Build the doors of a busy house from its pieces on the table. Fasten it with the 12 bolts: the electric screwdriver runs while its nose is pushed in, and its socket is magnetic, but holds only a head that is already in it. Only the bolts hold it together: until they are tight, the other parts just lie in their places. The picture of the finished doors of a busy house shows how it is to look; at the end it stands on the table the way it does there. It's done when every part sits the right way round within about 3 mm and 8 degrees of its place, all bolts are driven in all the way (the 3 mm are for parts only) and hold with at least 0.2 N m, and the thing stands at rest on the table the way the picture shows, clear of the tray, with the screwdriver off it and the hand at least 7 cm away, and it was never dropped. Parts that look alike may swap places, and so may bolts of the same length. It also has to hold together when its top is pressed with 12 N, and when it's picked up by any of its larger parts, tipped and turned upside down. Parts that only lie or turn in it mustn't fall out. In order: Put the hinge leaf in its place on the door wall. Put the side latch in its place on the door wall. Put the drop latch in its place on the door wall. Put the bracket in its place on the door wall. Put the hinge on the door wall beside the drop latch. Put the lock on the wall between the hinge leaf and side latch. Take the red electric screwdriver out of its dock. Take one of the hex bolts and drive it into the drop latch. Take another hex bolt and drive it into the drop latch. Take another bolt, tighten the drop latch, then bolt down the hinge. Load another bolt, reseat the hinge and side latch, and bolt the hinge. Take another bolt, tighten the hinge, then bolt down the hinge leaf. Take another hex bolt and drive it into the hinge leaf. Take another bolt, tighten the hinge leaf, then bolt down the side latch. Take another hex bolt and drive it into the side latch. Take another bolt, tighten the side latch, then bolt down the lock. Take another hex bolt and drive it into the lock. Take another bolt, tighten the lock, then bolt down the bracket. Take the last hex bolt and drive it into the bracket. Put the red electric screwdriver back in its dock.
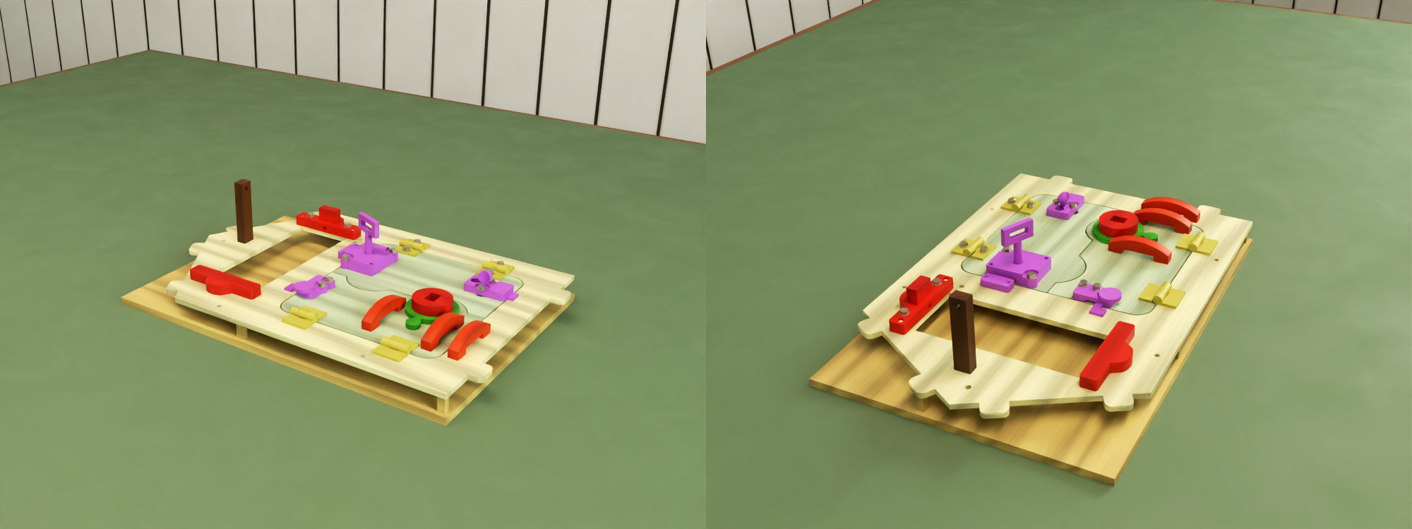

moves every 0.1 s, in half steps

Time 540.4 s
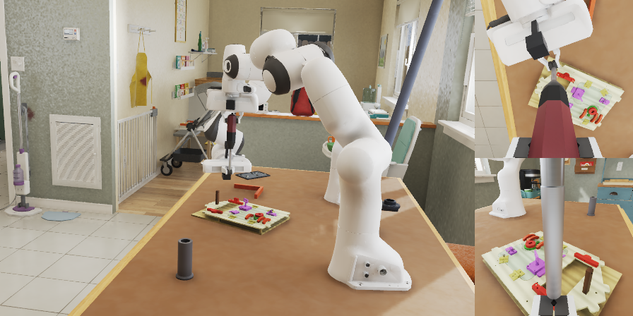C513 R498616702518510402402500482001e559514756 L497566702499600499598501482035e544508592

hold
hold
hold
hold
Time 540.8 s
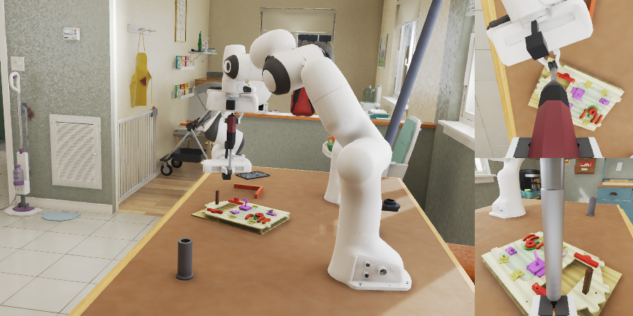C513 R498616702518510402402500482002e559514756 L497566702499600499598501482035e544508592

L500504500
L502500500
L502496500
L500496500
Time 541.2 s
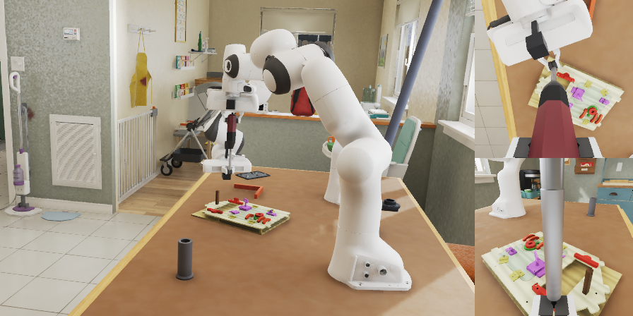C513 R498616702518510402402500482001e559514756 L498565702499600499598501482035e544507592

L500496502
hold
hold
hold
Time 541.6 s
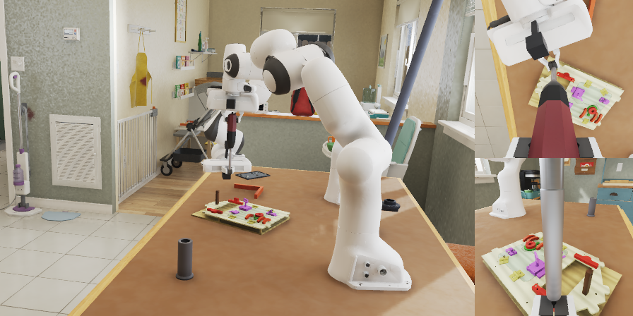C513 R498616702518510402402500482001e559514756 L498565703499600499598501482035e544508592

hold
L500498500
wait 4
L500498500
hold
R500500500500500500514
R500500500500500500511 L500496500
hold
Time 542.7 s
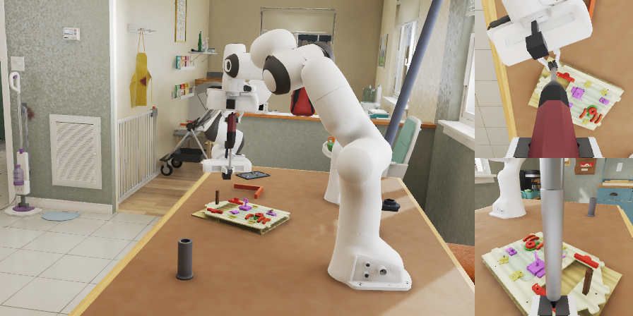C513 R498616702518510402402500482009e559514756 L498565702499600499598501482035e544508592

hold
hold
L500496500
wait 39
R498502506 L500494494
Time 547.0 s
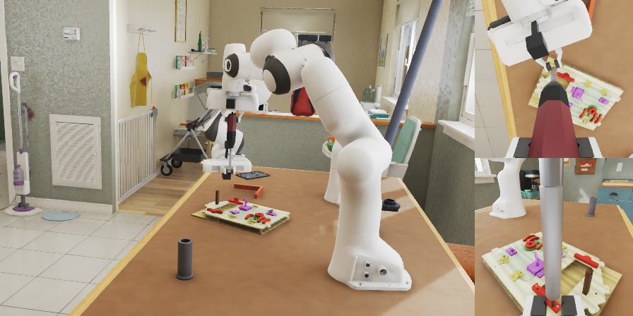C513 R498616702518510402402500482012e559514756 L498565702499600499598501482035e544508592

R496504524 L502490480
R498504532502500506518 L502486462
R508506518504498520500 L500488440
R518506498508494534500 L496492420
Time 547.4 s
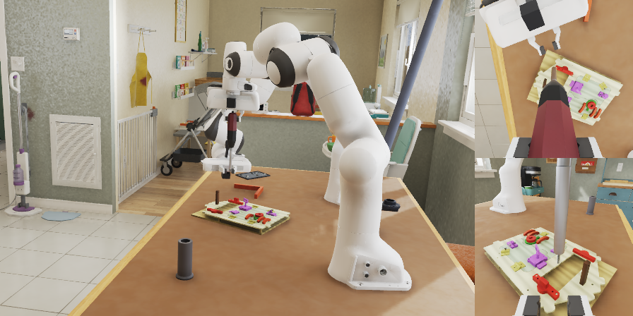C513 R498617707518512402402494481029e559514757 L498563695499600499598501482035e547501585

R520506490512492548500 L492496406
R518504486514490558500 L489498400
R520504482516486560500 L485498398
R520504480516484560500 L483502398
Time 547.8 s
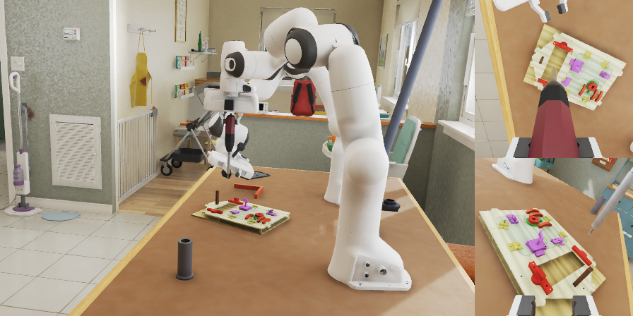C513 R502618704517528406414458472030e564507753 L496563674499600500598501481035e558491573

R522504478516480558500 L481504398
R524506474518478556500 L481506398
R524504472518476556500 L481504398
R524504472518474554500 L481502400
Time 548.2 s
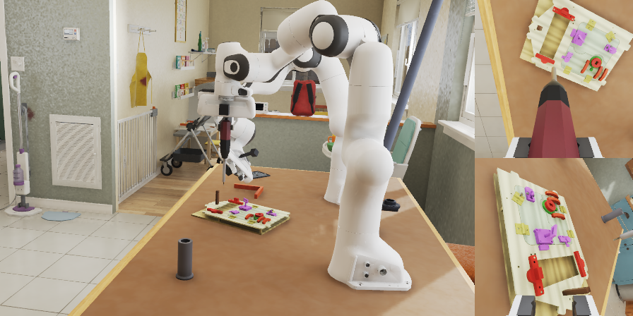C513 R506619700515544412441433456030e570499745 L492565654499600500598501481035e572485567

R524506472518472552500 L483502400
R524506470516468552500 L484502402
R522506470516466550500 L486502404
R524504470518464548500 L486502402
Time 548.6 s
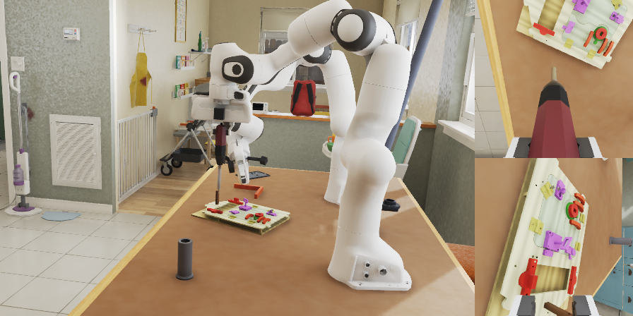C513 R511621693513562422489423437030e576494738 L488566630499600500598501481035e584483564

R524504472518462546500 L486502402
R524506472518460546500 L486502404
R524506472518460544500 L484504408
R524504470520458540500 L484504414
